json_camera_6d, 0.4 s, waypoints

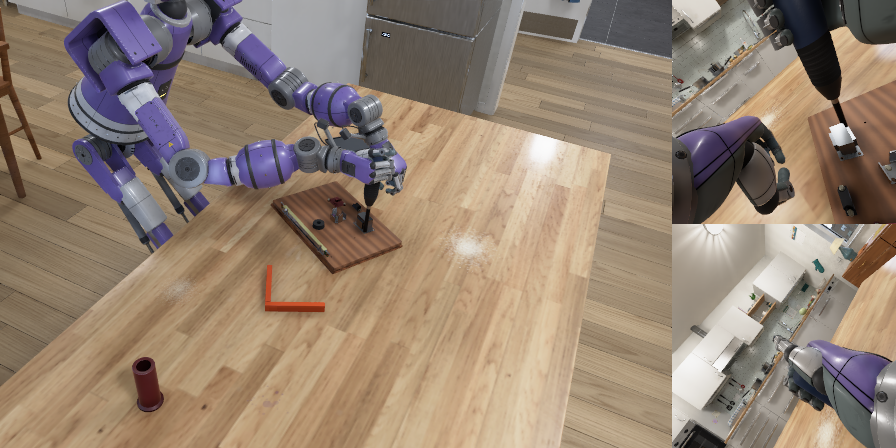R 149 -155 1392, 96 -17 23, 28 57 -77, 0, tips 66 95 80, 22 38 78, 5 36 76, -11 34 74. L 130 -86 1563, -8 78 62, -77 -44 46, 1, tips 17 -35 106, 19 -59 108, 7 -44 74, -10 -40 66. Base. Camera 1717, 8 -78 -62
{"right": {"position": [0.149, -0.155, 1.392], "rotation": [0.001, -0.802, -0.598, 0.280, 0.574, -0.769], "gripper": 0.000, "thumb": [0.066, 0.095, 0.080], "index": [0.022, 0.038, 0.078], "middle": [0.005, 0.036, 0.076], "ring": [-0.011, 0.034, 0.074]}, "left": {"position": [0.130, -0.086, 1.563], "rotation": [-0.635, 0.437, -0.637, -0.768, -0.440, 0.464], "gripper": 0.001, "thumb": [0.017, -0.035, 0.106], "index": [0.019, -0.059, 0.108], "middle": [0.007, -0.044, 0.074], "ring": [-0.010, -0.040, 0.066]}, "base": [0.000, 0.000, 0.000]}

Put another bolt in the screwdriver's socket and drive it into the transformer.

{"right": {"position": [0.149, -0.153, 1.395], "rotation": [-0.010, -0.804, -0.595, 0.278, 0.569, -0.774], "gripper": 0.000, "thumb": [0.064, 0.095, 0.080], "index": [0.022, 0.040, 0.071], "middle": [0.006, 0.038, 0.069], "ring": [-0.011, 0.036, 0.070]}, "left": {"position": [0.131, -0.086, 1.563], "rotation": [-0.635, 0.439, -0.636, -0.769, -0.434, 0.469], "gripper": 0.002, "thumb": [0.017, -0.035, 0.106], "index": [0.019, -0.059, 0.108], "middle": [0.007, -0.044, 0.074], "ring": [-0.010, -0.040, 0.066]}, "base": [0.000, 0.000, 0.000]}
